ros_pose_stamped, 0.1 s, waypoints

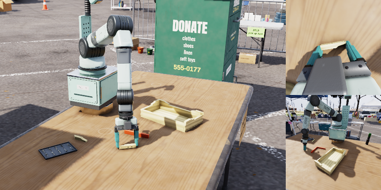R 374 -356 21, 11 -15 -98, -80 -60 0, 79. Camera 987 -1631 770, -37 87 -34, 92 39 2
pose: {position: {x: 0.3740, y: -0.3562, z: 0.0210}, orientation: {x: 0.890, y: -0.447, z: 0.085, w: 0.042}}
gripper: {position: 0.0789}

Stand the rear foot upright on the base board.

pose: {position: {x: 0.3821, y: -0.3124, z: 0.0586}, orientation: {x: 0.891, y: -0.453, z: -0.019, w: -0.011}}
gripper: {position: 0.0689}
